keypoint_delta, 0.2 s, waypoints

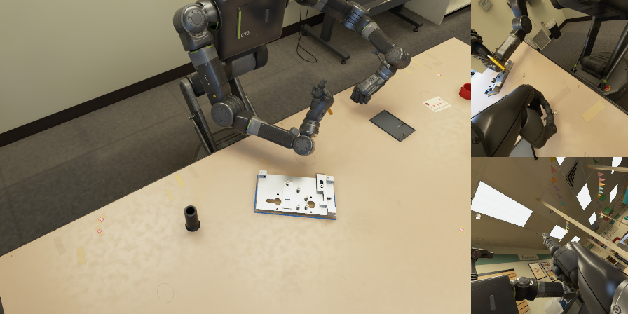R 261 800 1002, -23 -40 89, 80 -60 -6, 0, tips 67 94 79, 22 36 73, 5 31 69, -11 27 64, -28 39 74. L 506 1035 1155, 0 100 0, 92 0 38, 0, tips 18 -38 107, 19 -52 108, 6 -43 69, -10 -41 61, -21 -40 55. Base. Camera 1057, 0 77 64, 100 0 0

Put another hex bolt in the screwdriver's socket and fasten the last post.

R499499500503500500503500500t498501501i500500495m500502494r500502495l500500497 L498499496503500506495500502t500498499i500502499m500500500r500500500l500500500 B500500500
